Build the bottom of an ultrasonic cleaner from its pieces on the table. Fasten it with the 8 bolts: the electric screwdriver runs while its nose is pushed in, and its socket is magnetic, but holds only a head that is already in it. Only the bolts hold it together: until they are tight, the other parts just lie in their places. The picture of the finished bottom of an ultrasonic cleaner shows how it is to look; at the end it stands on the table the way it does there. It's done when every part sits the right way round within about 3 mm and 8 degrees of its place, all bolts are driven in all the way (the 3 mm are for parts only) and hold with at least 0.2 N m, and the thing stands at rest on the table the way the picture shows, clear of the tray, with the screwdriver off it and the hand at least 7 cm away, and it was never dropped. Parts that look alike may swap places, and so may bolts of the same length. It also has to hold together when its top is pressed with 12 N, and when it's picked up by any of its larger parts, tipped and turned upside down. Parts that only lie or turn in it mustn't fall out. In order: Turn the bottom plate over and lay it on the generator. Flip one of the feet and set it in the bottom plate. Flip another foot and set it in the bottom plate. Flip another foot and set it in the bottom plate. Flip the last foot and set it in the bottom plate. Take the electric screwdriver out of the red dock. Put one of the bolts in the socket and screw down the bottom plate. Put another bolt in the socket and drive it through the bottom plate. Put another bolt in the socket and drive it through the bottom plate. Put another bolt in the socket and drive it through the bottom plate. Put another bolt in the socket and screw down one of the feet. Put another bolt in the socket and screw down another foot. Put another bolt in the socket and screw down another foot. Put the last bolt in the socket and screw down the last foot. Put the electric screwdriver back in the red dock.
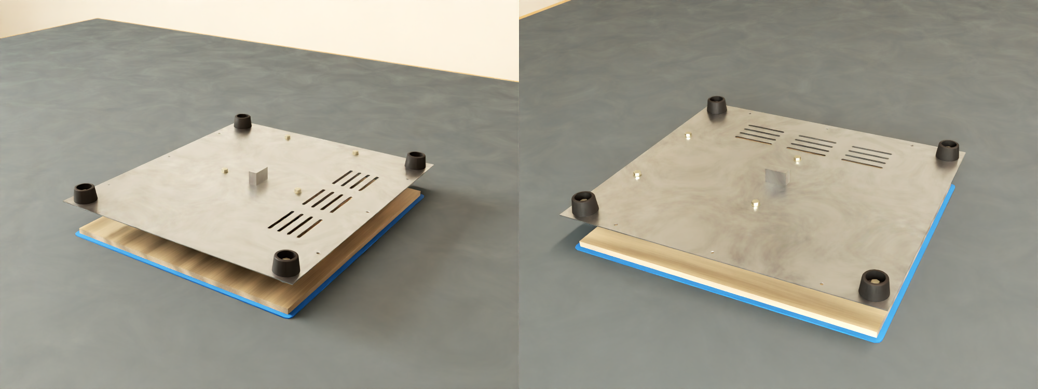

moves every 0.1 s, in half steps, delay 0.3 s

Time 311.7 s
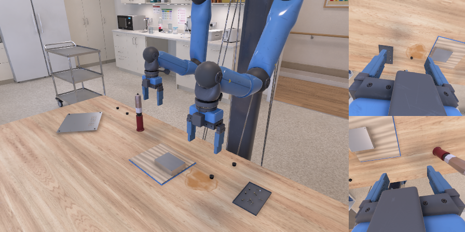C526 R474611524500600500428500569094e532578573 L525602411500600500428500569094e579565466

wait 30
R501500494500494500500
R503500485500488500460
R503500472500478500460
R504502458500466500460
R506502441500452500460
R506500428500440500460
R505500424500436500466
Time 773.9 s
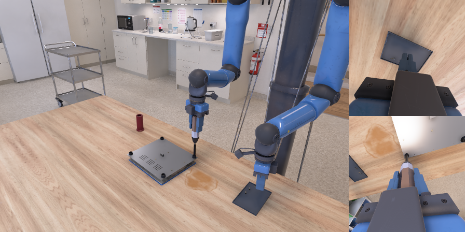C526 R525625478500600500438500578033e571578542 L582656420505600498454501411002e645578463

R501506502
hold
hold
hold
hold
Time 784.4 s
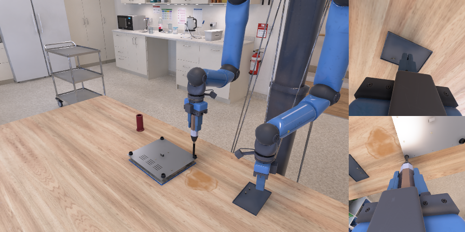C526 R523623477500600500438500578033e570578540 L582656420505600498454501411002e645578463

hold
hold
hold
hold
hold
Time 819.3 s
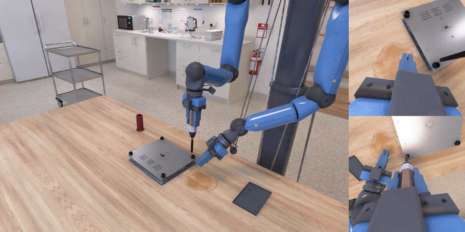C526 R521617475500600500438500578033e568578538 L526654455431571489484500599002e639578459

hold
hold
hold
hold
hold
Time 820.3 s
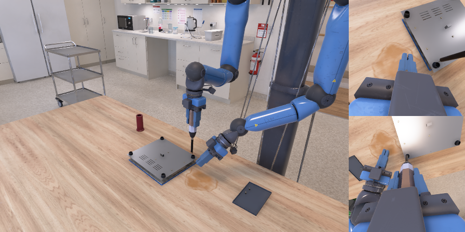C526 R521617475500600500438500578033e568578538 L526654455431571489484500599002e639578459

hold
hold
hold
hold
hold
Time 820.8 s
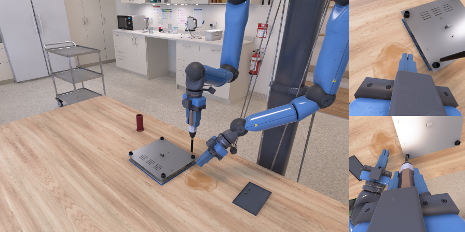C526 R521617475500600500438500578033e568578538 L526654455431571489484500599002e639578459

hold
L503498500502498499500
L507500496506494498500
L515502490512486495500
L521502485519478495500
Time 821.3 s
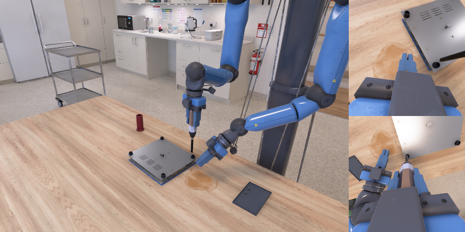C526 R521617475500600500438500578033e568578538 L526654455431571489484500599002e639578459

L529502482526470491500
L536504478532462489500
L544504475537454488500
L548504471538448487500
L552504465539444484500
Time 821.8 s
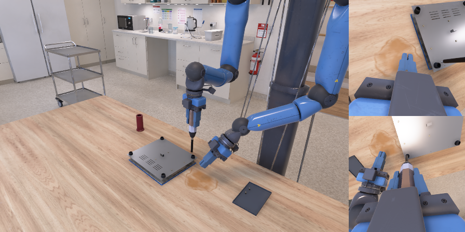C526 R521617475500600500438500578033e568578538 L532655451437577489464484592002e643578460

L552500463537442482500
L551500464534442485500
L549502468529442484500
L547502469526444484500
L546502470526444484500
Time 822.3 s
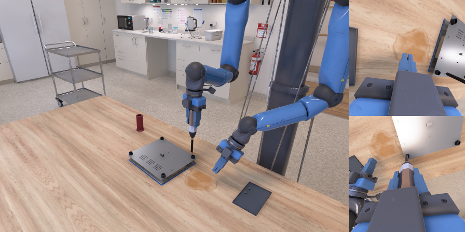C526 R521617475500600500438500578033e568578538 L544656443452587491425465557002e647578461

L548502471523440484500
L550502469520436484500
L552502468519434482500
L552500468516434482500
L550500467513434481500
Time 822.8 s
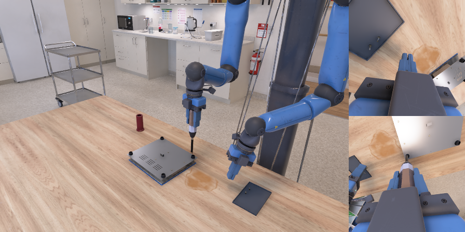C526 R521617475500600500438500578033e568578538 L559657434473596493404472492002e649578462

L549502468510436481500
L546504470506440482500
L544506475505446483500
L538510480504454486500
L529520484501464489500
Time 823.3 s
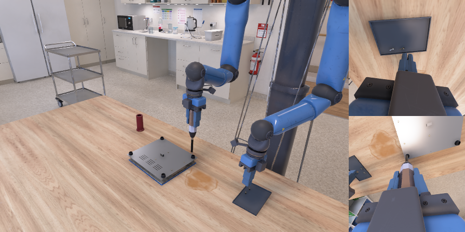C526 R521617475500600500438500578033e568578538 L572657426491599496422490438002e647578463

L520530489501476492500
L511536494499486496500
L506534498499494498500
L502528499
L500522500
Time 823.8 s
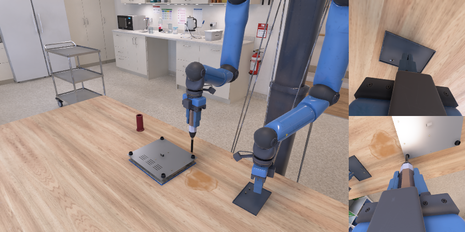C526 R521617475500600500438500578033e568578538 L581662421504600498452500412002e643578462

L500514500
L500508500
L500506500
hold
hold
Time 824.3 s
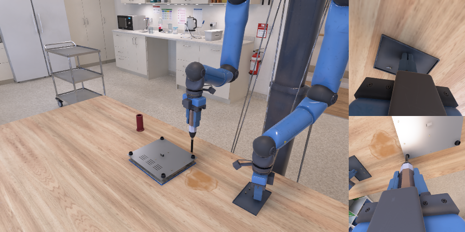C526 R521617475500600500438500578033e568578538 L582669420505600498454500411002e641578460

hold
hold
hold
hold
L501500502500500500514
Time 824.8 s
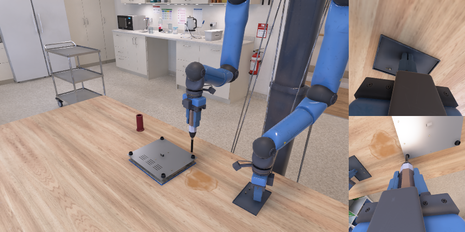C526 R521617475500600500438500578033e568578538 L582670420505600498454500411002e641578460

L501500502500500500508
hold
hold
hold
hold
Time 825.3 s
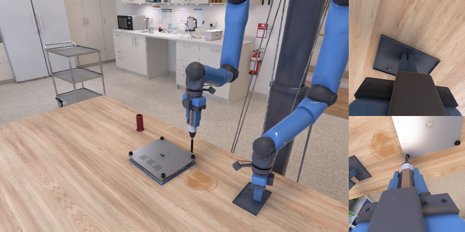C526 R521617475500600500438500578033e568578538 L582670420505600498454500411002e641578460

hold
hold
L502498499
L502494499
L501486502
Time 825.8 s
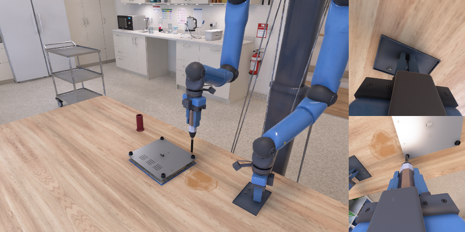C526 R521617475500600500438500578033e568578538 L582670420505600498454500411009e641578460

L500478503
L500472503
L498466501
L499464498
L500468500
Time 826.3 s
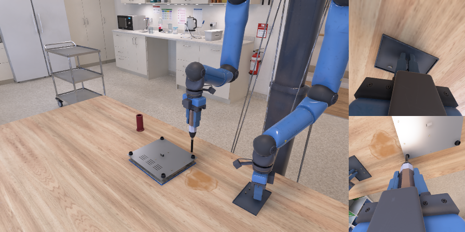C526 R521617475500600500438500578033e568578538 L582666421505600498454500411009e643578461

L501474502
L500484500
L500492500
hold
hold
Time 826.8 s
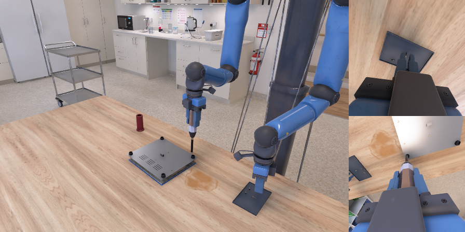C526 R521617475500600500438500578033e568578538 L582658421505600498454500411009e644578462

hold
hold
hold
hold
hold
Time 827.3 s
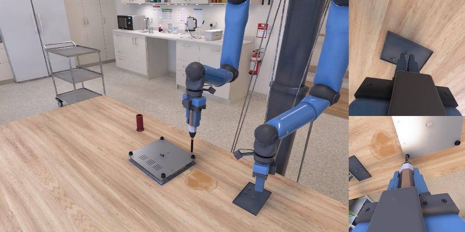C526 R521617475500600500438500578033e568578538 L581658421505600498454500411009e644578462

hold
hold
hold
hold
hold
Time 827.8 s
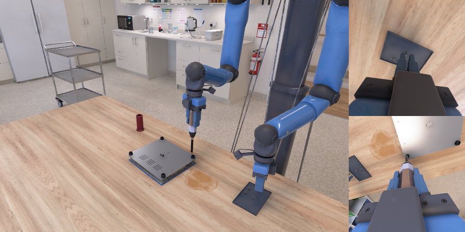C526 R521617475500600500438500578033e568578538 L581658421505600498454500411009e644578462

hold
hold
hold
hold
hold
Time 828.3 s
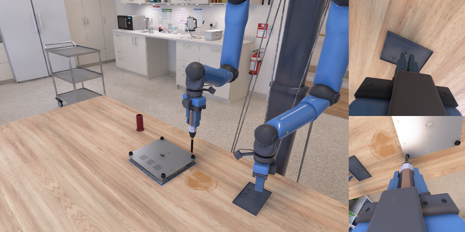C526 R521617475500600500438500578033e568578538 L581658421505600498454500411009e644578462

hold
hold
hold
hold
hold
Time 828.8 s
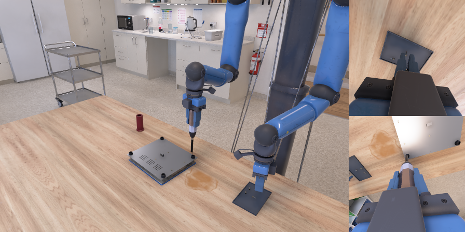C526 R521617475500600500438500578033e568578538 L581658421505600498454500411009e644578462

hold
hold
hold
hold
hold
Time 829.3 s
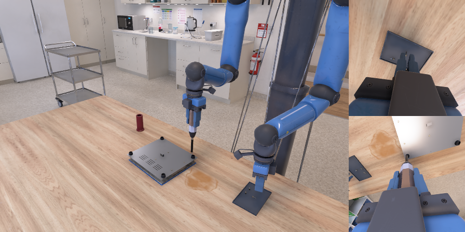C526 R521617475500600500438500578033e568578538 L581658421505600498454500411009e644578462

hold
hold
hold
hold
hold
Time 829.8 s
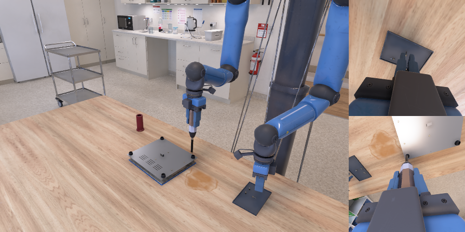C526 R521617475500600500438500578033e568578538 L581658421505600498454500411009e644578462

hold
hold
hold
hold
hold
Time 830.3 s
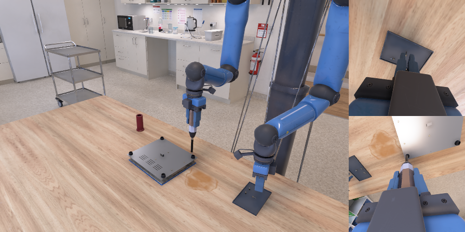C526 R521617475500600500438500578033e568578538 L581658421505600498454500411009e644578462

hold
hold
hold
hold
hold
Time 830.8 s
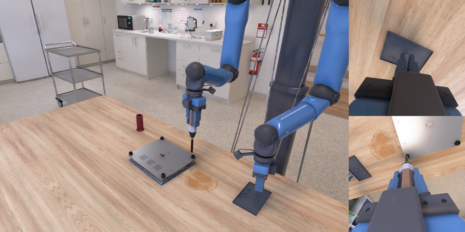C526 R521617475500600500438500578033e568578538 L581658421505600498454500411009e644578462

hold
hold
hold
R500496500496500498500 L494500502503502503500
R497496497495500497500 L484500508508504506500
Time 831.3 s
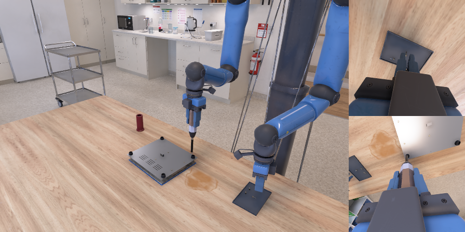C526 R521617475500600500438500578033e568578538 L581658421505600498454500411009e644578462

R495494494491500492500 L470500517513506510500
R491492489486500489500 L456500525518510516500
R487490487480500485500 L439500537523514522500
R486492486478500482500 L427500544527518527500
R487488485475500479500 L417500544531520532500
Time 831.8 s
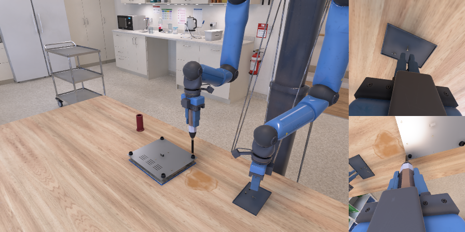C526 R520617474506600492438509578033e567578538 L575658424497600507450505414009e642578461

R487486485474500480500 L413500542531518534500
R486488486475500482500 L415498541529518536500
R489492486479500484500 L419494543528518534500
R493496488484500487500 L420494545526516535500
R497500490488500492500 L422494543525514537500
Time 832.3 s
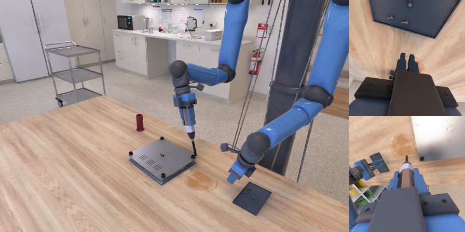C526 R517615470522593472442536573032e564577537 L555658435475591533435509425009e635578456

R501506489493500495500 L435494538520512530500
R505512491497500497500 L448496532516508523500
R505512493 L464496522512506518500
R503510495 L479496512507504512500
R505510496 L491496505
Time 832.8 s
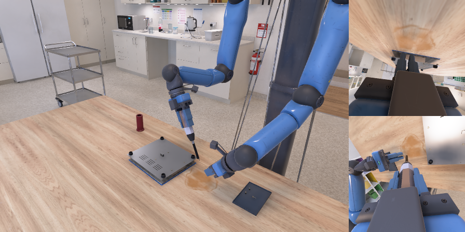C526 R515616466531587461446550568033e561577536 L534657446457571556423503436009e621576449

R506508498
R506504498
R504500499 L501500502
R503498500499500498500
hold
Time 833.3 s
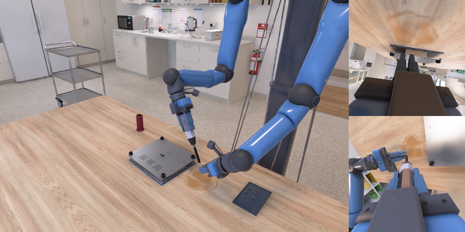C526 R517619465531587461446550568033e562577536 L530656448453565560422501438009e616574446

hold
hold
hold
hold
hold
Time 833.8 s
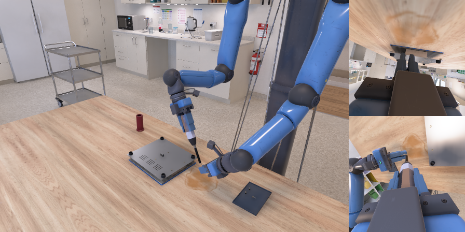C526 R517619465532586461446550568033e562577536 L530657448453565560422501438009e616574446

hold
hold
hold
hold
hold
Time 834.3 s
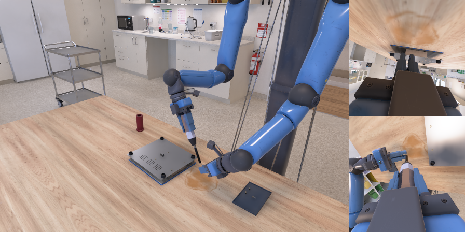C526 R517619465532586461446550568033e562577536 L530657448453565560422501438009e616574446

hold
hold
hold
hold
hold
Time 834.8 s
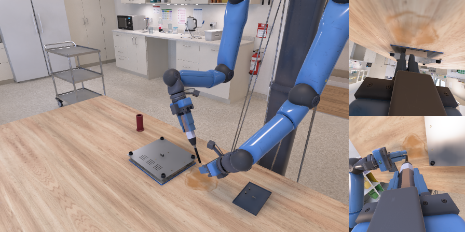C526 R517619465532586461446550568033e562577536 L530657448453565560422501438009e616574446

hold
hold
hold
hold
hold
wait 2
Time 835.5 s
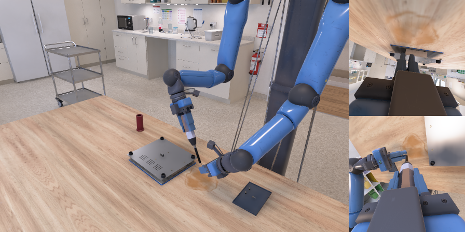C526 R517619465532586461446550568033e562577536 L530657448453565560422501438009e616574446

hold
hold
hold
hold
hold
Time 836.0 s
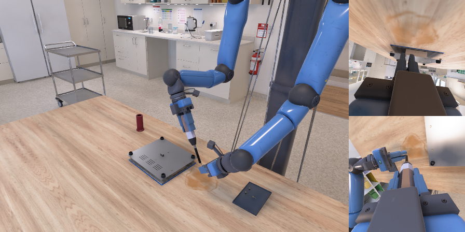C526 R517619465532586461446550568033e562577536 L530657448453565560422501438009e616574446

hold
hold
hold
hold
hold
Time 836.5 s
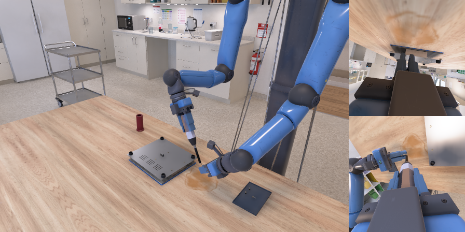C526 R517619465532586461446550568033e562577536 L530657448453565560422501438009e616574446

hold
hold
hold
hold
hold
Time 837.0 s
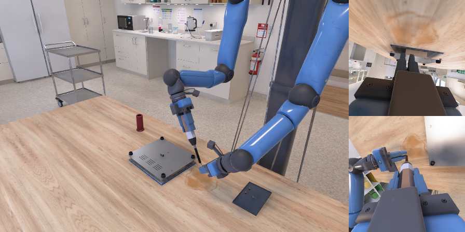C526 R517619465532586461446550568033e562577536 L530657448453565560422501438009e616574446

hold
hold
hold
hold
hold
hold
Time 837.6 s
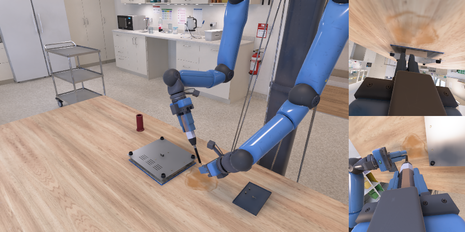C526 R517619465532586461446550568033e562577536 L530657448453565560422501438009e616574446

hold
hold
hold
hold
hold
